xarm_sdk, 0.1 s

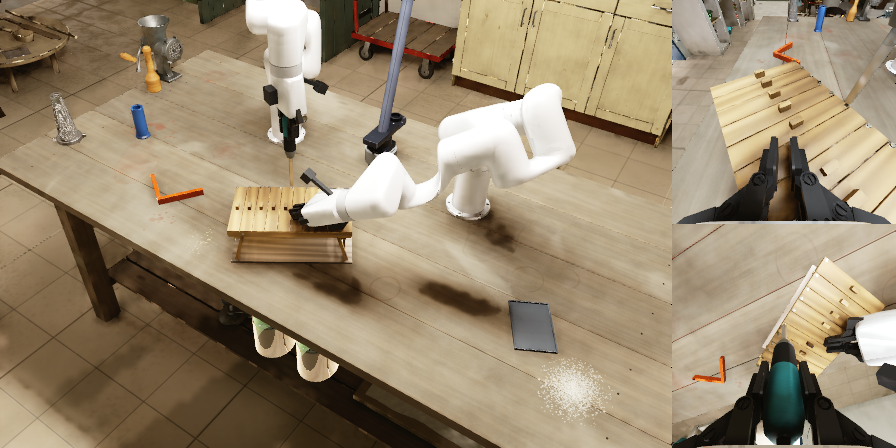R 395 -44 307, 0 0 -100, 41 91 0, 31. L 486 53 140, 5 -87 -49, -100 -6 0, 12. Camera 1419 793 1126, -63 -42 -65, -56 83 0
right.set_servo_cartesian([394.7, -43.7, 306.9, -180.0, -0.1, 155.5])
right.set_gripper_position(298)
left.set_servo_cartesian([485.6, 52.5, 140.1, 180.0, -60.7, -86.4])
left.set_gripper_position(114)

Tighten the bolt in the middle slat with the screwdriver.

right.set_servo_cartesian([394.0, -43.8, 302.2, -179.9, 0.0, 155.6])
right.set_gripper_position(3)
left.set_servo_cartesian([484.7, 53.4, 135.3, 179.3, -60.2, -85.7])
left.set_gripper_position(116)
